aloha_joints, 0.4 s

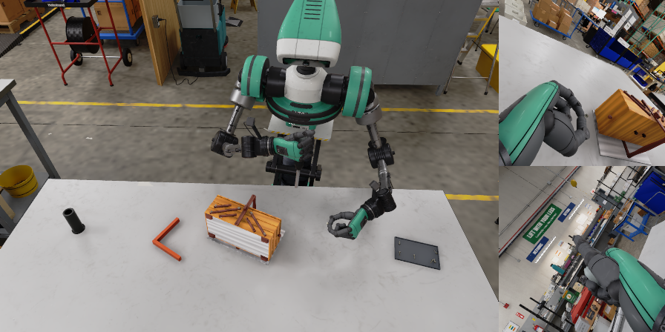R joints 52 15 -29 103 114 -50 43, 443 88 427, -62 75 22, 78 61 11, 0, tips 67 95 79, 22 33 71, 5 30 61, -11 28 58, -27 37 69. L joints 15 28 2 102 83 -55 25, 549 169 126, 5 -94 -33, -100 -7 3, 0, tips 18 -41 105, 19 -54 107, 6 -45 63, -10 -43 56, -22 -42 51. Torso joints 206. Base. Camera 1273 101 1053, -70 -19 -69, -26 97 -1
[0.265, 0.484, 0.041, 1.787, 1.453, -0.959, 0.439, 0.00, 0.018, -0.041, 0.105, 0.019, -0.054, 0.107, 0.006, -0.045, 0.063, -0.010, -0.043, 0.056, -0.022, -0.042, 0.051, 0.906, 0.262, -0.505, 1.794, 1.981, -0.877, 0.754, 0.00, 0.067, 0.095, 0.079, 0.022, 0.033, 0.071, 0.005, 0.030, 0.061, -0.011, 0.028, 0.058, -0.027, 0.037, 0.069, 0.206, 0.000, 0.000, 0.000]

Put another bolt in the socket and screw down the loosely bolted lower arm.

[0.300, 0.304, -0.007, 1.656, 1.807, -1.140, 0.261, 0.00, 0.018, -0.045, 0.103, 0.020, -0.049, 0.104, 0.006, -0.045, 0.063, -0.010, -0.043, 0.057, -0.021, -0.042, 0.051, 0.841, 0.270, -0.505, 1.811, 1.972, -0.870, 0.706, 0.00, 0.064, 0.096, 0.080, 0.022, 0.034, 0.067, 0.005, 0.032, 0.058, -0.011, 0.029, 0.056, -0.027, 0.038, 0.065, 0.206, 0.000, 0.000, 0.000]
